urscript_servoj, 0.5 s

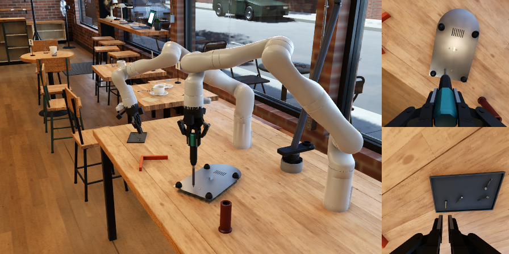R joints -20 60 31 61 -24 82 18, 519 -630 830, -24 14 -96, -50 -86 0, 10. L joints 19 43 -38 66 25 80 87, 506 -9 994, 0 0 -100, -63 78 1, 27. Camera 1146 1254 1576, -42 -84 -35, -90 44 0
servoj([-0.3466, 1.0417, 0.5429, 1.0627, -0.4199, 1.4236, 0.3098]) # right
rq_move(225) # right
servoj([0.3336, 0.7463, -0.6661, 1.1465, 0.4433, 1.3897, 1.5150]) # left
rq_move(173) # left

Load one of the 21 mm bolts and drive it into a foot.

rq_move(227) # right
servoj([0.3336, 0.7480, -0.6655, 1.1501, 0.4442, 1.3846, 1.5141]) # left
rq_move(203) # left
